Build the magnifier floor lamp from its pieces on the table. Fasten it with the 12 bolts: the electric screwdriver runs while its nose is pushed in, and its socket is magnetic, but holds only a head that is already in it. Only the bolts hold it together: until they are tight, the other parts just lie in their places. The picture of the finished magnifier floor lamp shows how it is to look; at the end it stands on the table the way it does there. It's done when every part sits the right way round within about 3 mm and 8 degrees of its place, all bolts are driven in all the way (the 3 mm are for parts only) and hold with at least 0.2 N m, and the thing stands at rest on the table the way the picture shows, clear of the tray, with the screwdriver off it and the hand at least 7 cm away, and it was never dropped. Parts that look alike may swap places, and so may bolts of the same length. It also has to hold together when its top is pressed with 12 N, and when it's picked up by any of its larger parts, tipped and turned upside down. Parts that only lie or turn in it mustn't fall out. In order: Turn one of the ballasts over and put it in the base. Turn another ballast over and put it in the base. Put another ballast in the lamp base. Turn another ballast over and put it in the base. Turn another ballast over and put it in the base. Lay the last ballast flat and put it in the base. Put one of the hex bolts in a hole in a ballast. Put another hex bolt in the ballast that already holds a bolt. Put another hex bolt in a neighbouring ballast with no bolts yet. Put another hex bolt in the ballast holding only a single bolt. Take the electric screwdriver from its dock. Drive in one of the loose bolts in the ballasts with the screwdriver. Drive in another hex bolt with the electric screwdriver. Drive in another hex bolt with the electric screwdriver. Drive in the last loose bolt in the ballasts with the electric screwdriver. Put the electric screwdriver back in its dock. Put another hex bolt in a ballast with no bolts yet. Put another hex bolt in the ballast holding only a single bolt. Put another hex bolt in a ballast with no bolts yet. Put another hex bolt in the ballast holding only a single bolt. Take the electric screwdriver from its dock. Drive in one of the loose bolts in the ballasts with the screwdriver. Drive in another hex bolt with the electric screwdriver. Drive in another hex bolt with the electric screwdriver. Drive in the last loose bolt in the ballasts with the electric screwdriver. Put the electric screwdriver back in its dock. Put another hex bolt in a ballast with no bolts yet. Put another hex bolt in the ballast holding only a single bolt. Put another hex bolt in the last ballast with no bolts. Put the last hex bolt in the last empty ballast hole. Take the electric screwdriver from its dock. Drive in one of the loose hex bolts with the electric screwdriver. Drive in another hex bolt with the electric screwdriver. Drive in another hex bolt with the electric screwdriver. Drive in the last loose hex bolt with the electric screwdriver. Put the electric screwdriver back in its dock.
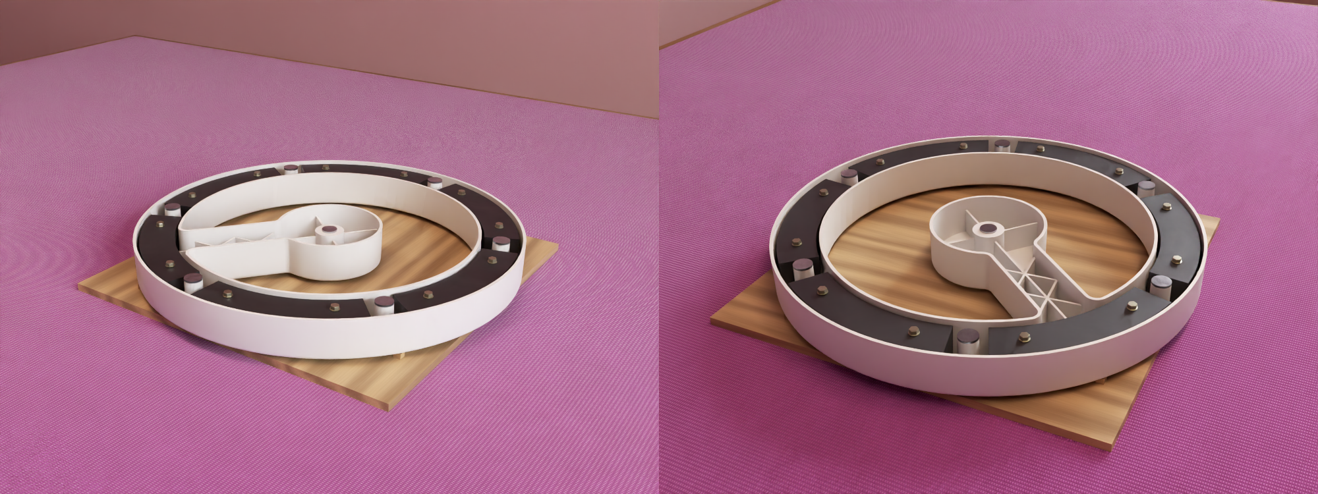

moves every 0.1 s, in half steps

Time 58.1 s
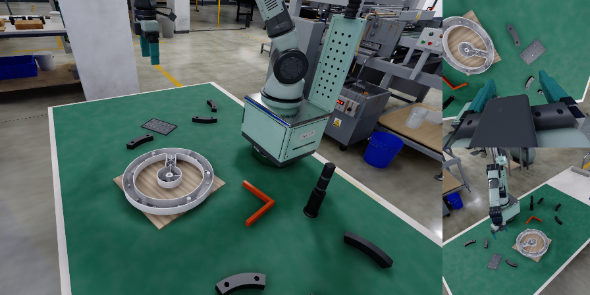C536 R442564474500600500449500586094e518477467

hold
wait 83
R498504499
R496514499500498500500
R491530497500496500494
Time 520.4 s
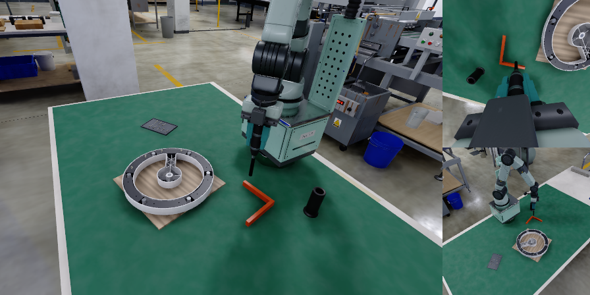C536 R530593388500600500408500539029e551470435

R400502534
R404504537
R405506540
R405510544
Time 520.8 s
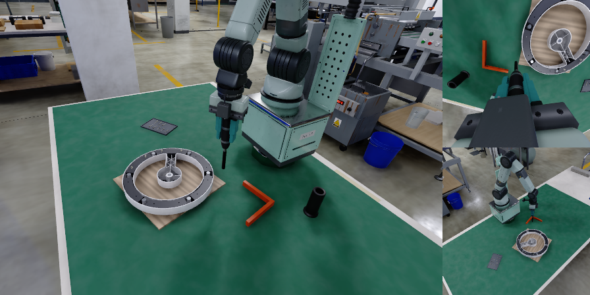C536 R509594396500600500408500539029e542472436

R406510547
R407510551
R409510552
R413512553
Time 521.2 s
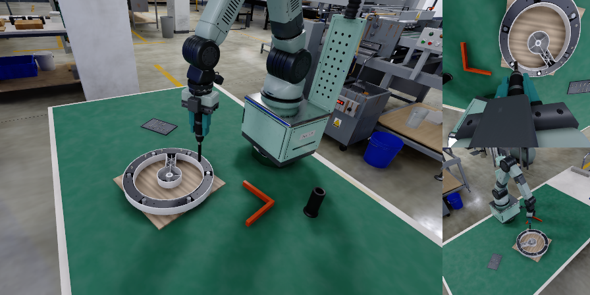C536 R489597407500600500408500539029e532474438

R414514556
R414516560
R419516560
R422516563
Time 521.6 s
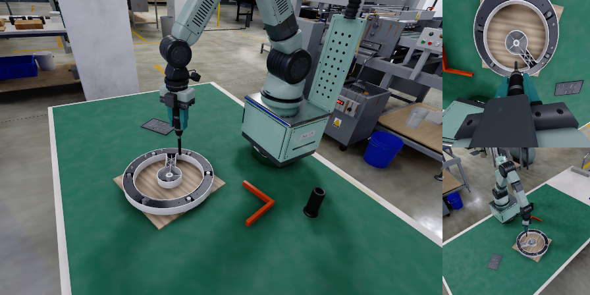C536 R472600420500600500408500539029e521479442

R422518568
R429522568
R437524562500500500500
R450524550
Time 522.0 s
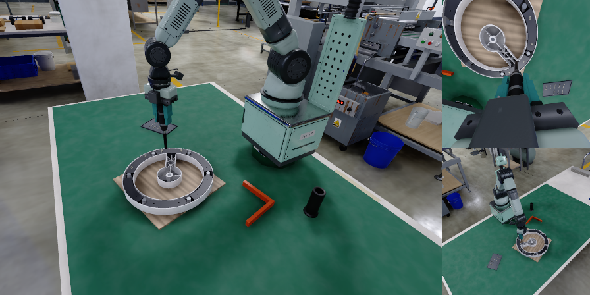C536 R457605434500600500408500539029e510485448

R463522538
R477516522
R490512511
hold
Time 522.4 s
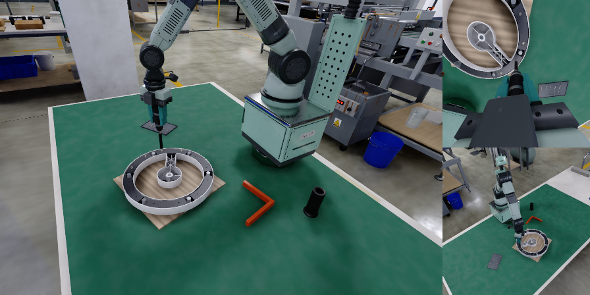C536 R453609439500600500408500539029e505488450

R500500500
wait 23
R500500500
R500504500
R500508500
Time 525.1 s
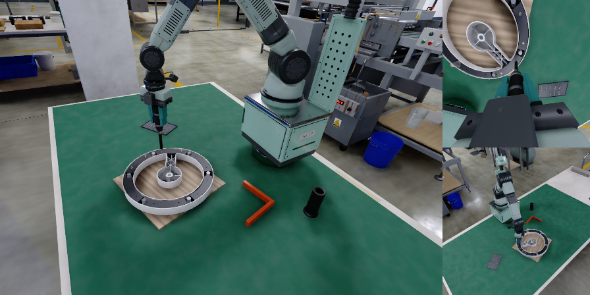C536 R453609438500600500408500539029e505489450

R500510500
R500508500
R500506500
R500506500
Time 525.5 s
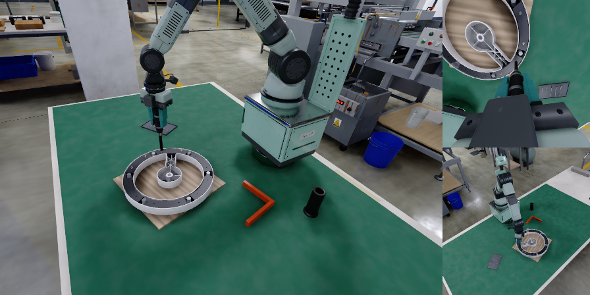C536 R453611438500600500408500539029e504490450

hold
R500506500
R500506500
hold
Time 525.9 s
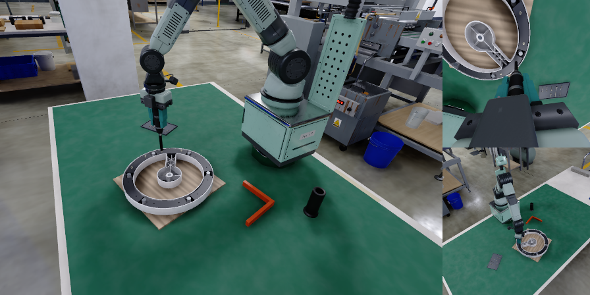C536 R453612438500600500408500539029e503490450

R500506500
hold
R502508501
hold
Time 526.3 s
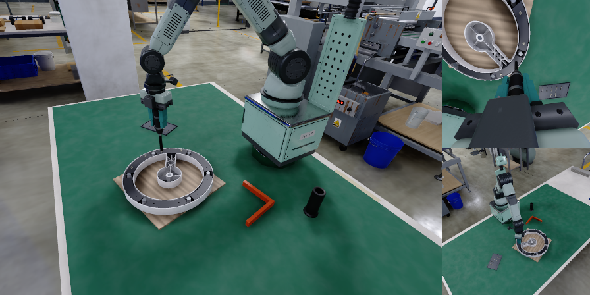C536 R453612438500600500408500539029e503490450

hold
hold
R500506500
hold
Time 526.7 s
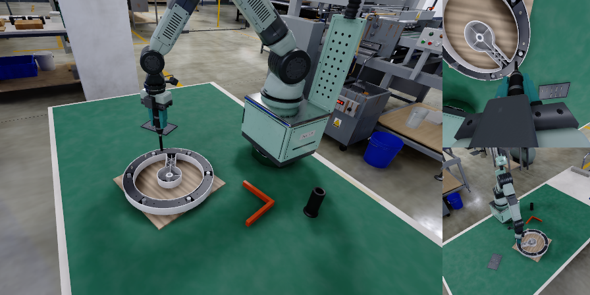C536 R453612438500600500408500539029e503490450

hold
hold
R500506500
hold
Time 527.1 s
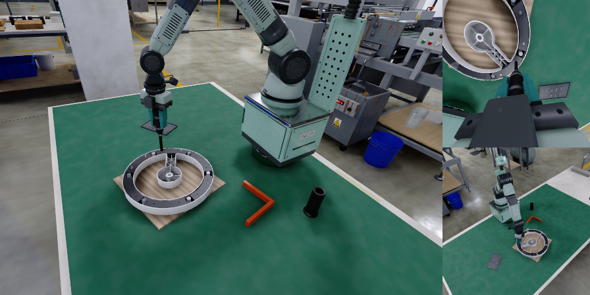C536 R453612438500600500408500539029e503490450

hold
hold
hold
hold
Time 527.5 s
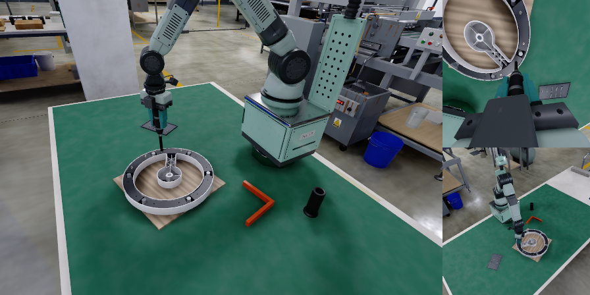C536 R453612438500600500408500539029e503490450

hold
hold
R500506500
hold
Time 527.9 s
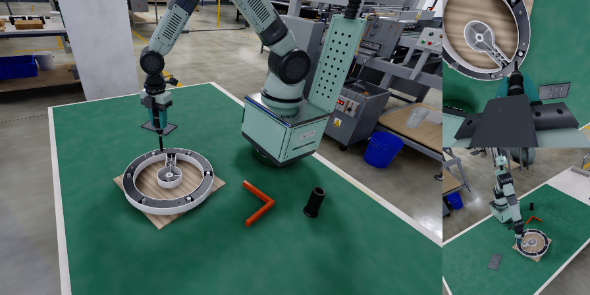C536 R453612438500600500408500539029e503490450

hold
hold
hold
hold
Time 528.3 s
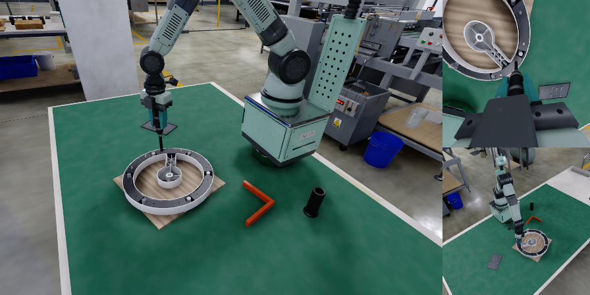C536 R453613438500600500408500539029e503490450

hold
hold
hold
hold
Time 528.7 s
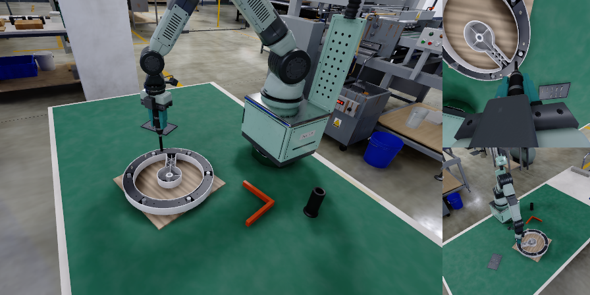C536 R453613438500600500408500539029e503490450

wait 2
R500506500
hold
R500508500
hold
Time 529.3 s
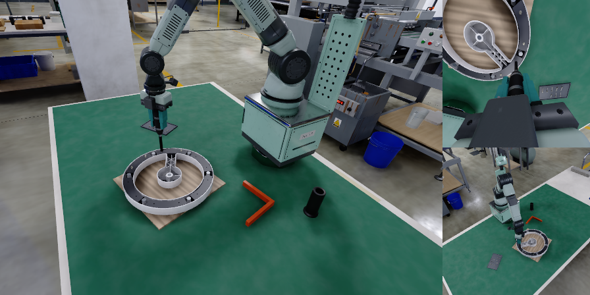C536 R453613438500600500408500539029e503491450

hold
hold
hold
hold
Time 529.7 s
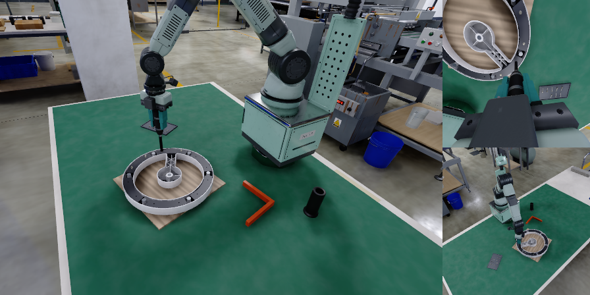C536 R453613438500600500408500539029e502491450

R502508501
hold
hold
hold
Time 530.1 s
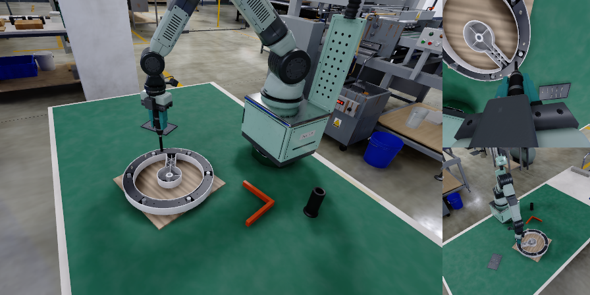C536 R453613438500600500408500539029e502491450

hold
hold
R500508500
hold
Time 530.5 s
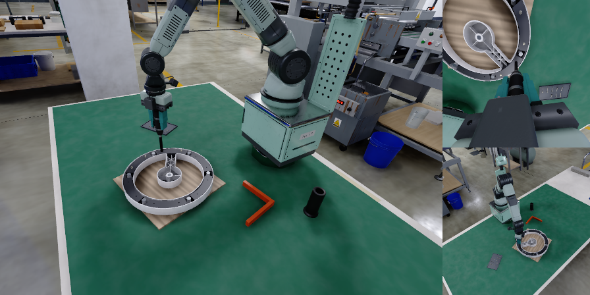C536 R453613438500600500408500539029e502491450

hold
hold
hold
hold
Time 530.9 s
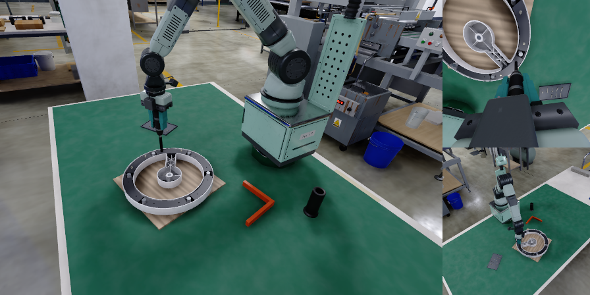C536 R453613438500600500408500539029e502491450

R502508501
hold
hold
R500506500
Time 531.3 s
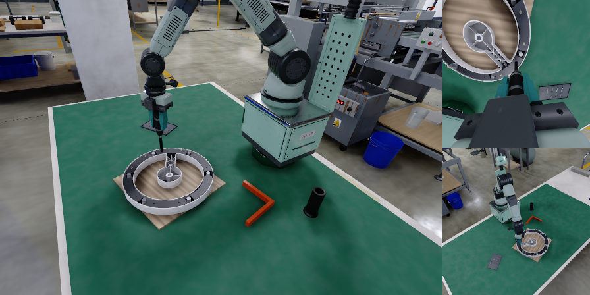C536 R453614438500600500408500539029e502491450

hold
hold
hold
hold
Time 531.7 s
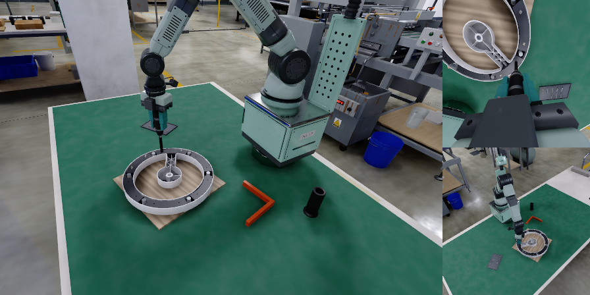C536 R453614438500600500408500539029e502491450

R500508500
hold
hold
hold
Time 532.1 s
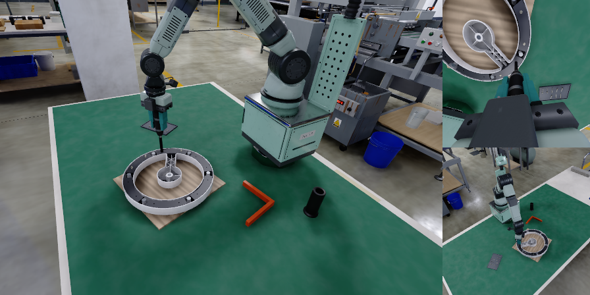C536 R453614438500600500408500539029e502491450

hold
hold
R502508501
hold
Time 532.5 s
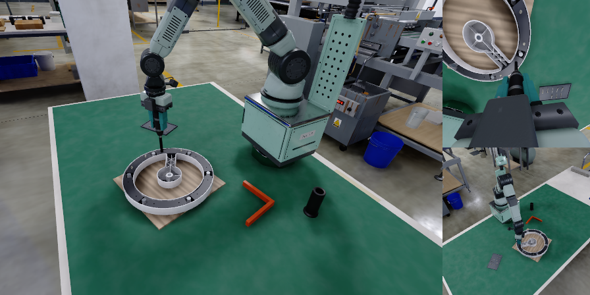C536 R453614438500600500408500539029e502491450

hold
hold
hold
hold
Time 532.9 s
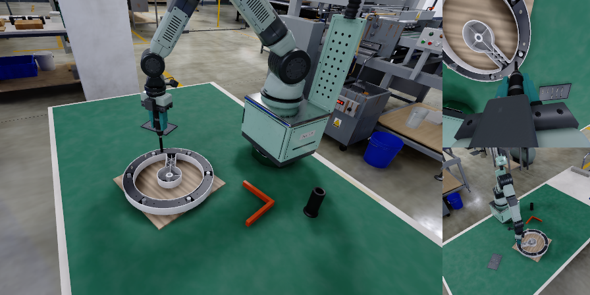C536 R453614438500600500408500539029e502491450

hold
hold
hold
hold
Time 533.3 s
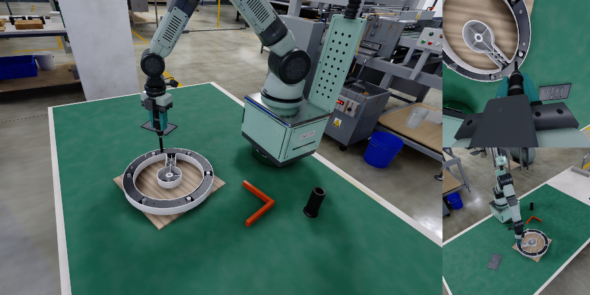C536 R453614438500600500408500539029e502491450

hold
hold
hold
hold
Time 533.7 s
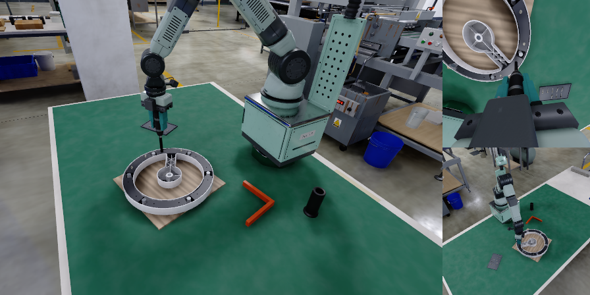C536 R453614438500600500408500539029e502491450

hold
hold
hold
hold
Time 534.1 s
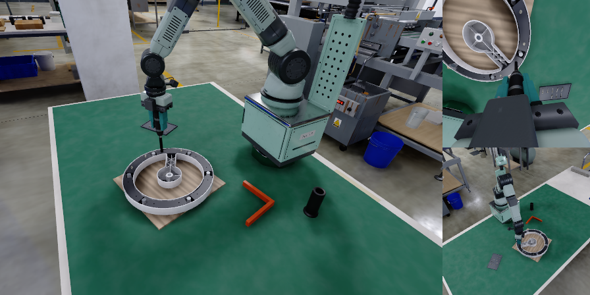C536 R453614438500600500408500539029e502491450

hold
hold
hold
hold
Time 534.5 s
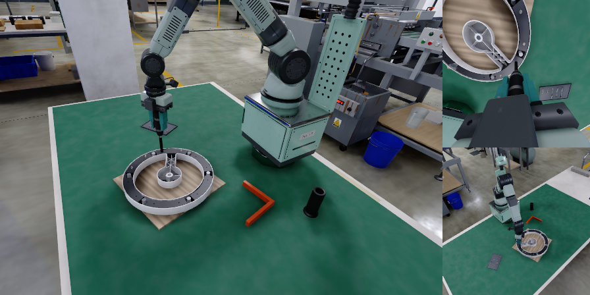C536 R453614438500600500408500539029e502491450

hold
hold
hold
hold
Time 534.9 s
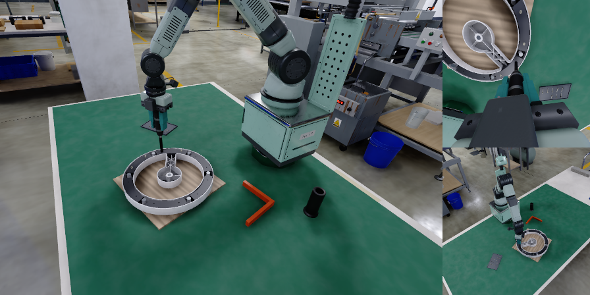C536 R453614438500600500408500539029e502491450

hold
hold
hold
hold
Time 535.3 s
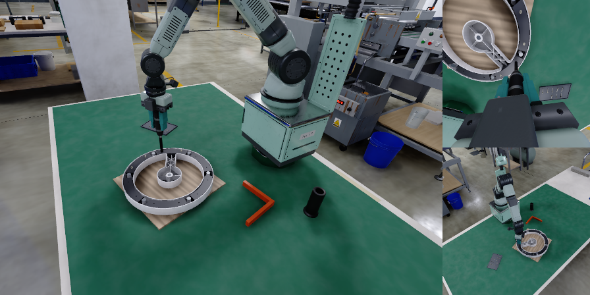C536 R453614438500600500408500539029e502491450

hold
hold
hold
hold
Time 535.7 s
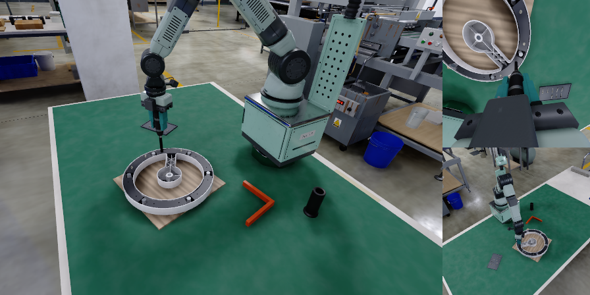C536 R453614438500600500408500539029e502491450

hold
hold
hold
hold
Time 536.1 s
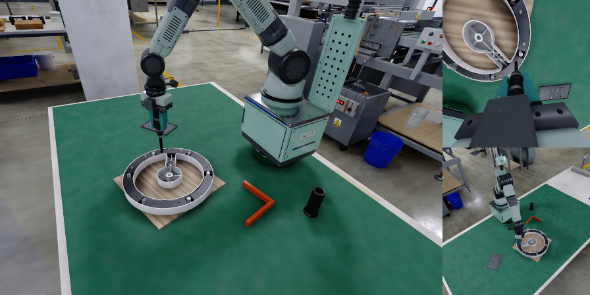C536 R453614438500600500408500539029e502491450

hold
hold
hold
hold
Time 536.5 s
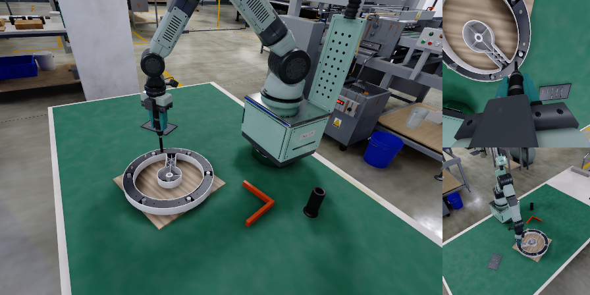C536 R453614438500600500408500539029e502491450

R500506500
R500502500
R502494501
R502484501
